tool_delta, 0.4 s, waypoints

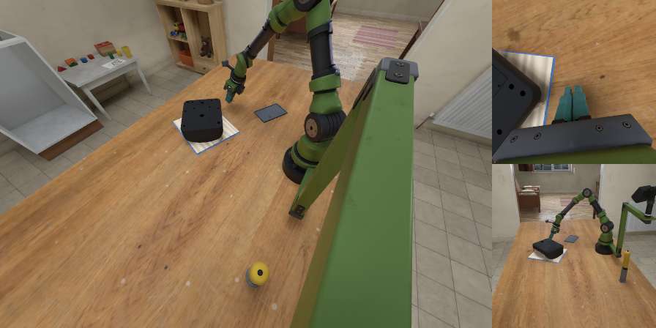R -86 481 757, -37 91 22, 57 3 82, 6. Camera 537, 0 81 59, 100 0 0

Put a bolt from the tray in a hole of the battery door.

R614457513490545522494
